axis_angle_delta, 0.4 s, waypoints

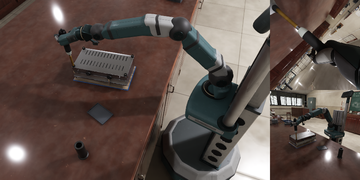R 825 289 275, 96 -25 -15, 23 97 -12, 0, tips 35 62 104, 20 35 71, 6 34 71. Base. Camera 13 847 944, 34 -53 -78, -84 -53 -1

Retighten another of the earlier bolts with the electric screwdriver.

position: 0.1 0.0 -0.4; rotation: -0.82 -0.33 -0.48 0.2; thumb: -0.1 0.3 -0.1; index: 0.2 1.1 -1.7; middle: 0.1 0.9 -1.4
base: 0.0 0.0 0.0
